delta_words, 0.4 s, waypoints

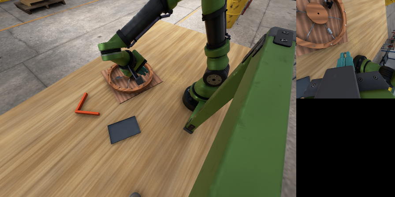R -20 351 387, 40 78 47, 67 -60 43, 6. Camera 534, 0 83 55, 100 0 0

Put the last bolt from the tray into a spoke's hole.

R right 5 down 5 away 11 tipaway 5 cw 16 tipleft 6 close 1
